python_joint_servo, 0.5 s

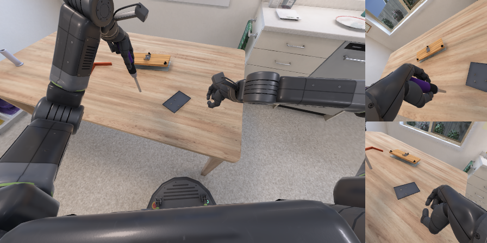R joints 100 58 -99 133 50 -62 99, 437 -129 172, 5 38 -93, 100 -8 2, 1, tips 17 35 106, 18 59 107, 7 43 74, -10 40 66, -21 39 60. L joints 74 22 -34 97 33 -115 40, 563 171 276, -4 3 -100, -99 -12 4, 23, tips 16 -26 123, 24 -63 125, 6 -64 125, -10 -43 56, -22 -42 51. Torso joints 243. Base. Head -3 53. Camera 109 -5 557, 53 -4 -85, -6 -100 0
right.servo_j([1.751, 1.020, -1.731, 2.329, 0.875, -1.080, 1.724])
right.gripper.move(0.001)
right.move_thumb(0.017, 0.035, 0.106)
right.move_index(0.018, 0.059, 0.107)
right.move_middle(0.007, 0.043, 0.074)
right.move_ring(-0.010, 0.040, 0.066)
right.move_little(-0.021, 0.039, 0.060)
left.servo_j([1.284, 0.379, -0.602, 1.690, 0.581, -2.013, 0.699])
left.gripper.move(0.023)
left.move_thumb(0.016, -0.026, 0.123)
left.move_index(0.024, -0.063, 0.125)
left.move_middle(0.006, -0.064, 0.125)
left.move_ring(-0.010, -0.043, 0.056)
left.move_little(-0.022, -0.042, 0.051)
torso.move(0.243)
base.move(0.000, 0.000, 0.000)
head.move(-0.059, 0.922)

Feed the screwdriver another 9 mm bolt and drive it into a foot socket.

right.servo_j([1.751, 1.019, -1.731, 2.329, 0.874, -1.081, 1.726])
left.servo_j([1.286, 0.379, -0.601, 1.689, 0.583, -2.014, 0.698])
left.gripper.move(0.008)
left.move_thumb(0.017, -0.051, 0.115)
left.move_index(0.022, -0.055, 0.122)
left.move_middle(0.006, -0.054, 0.121)
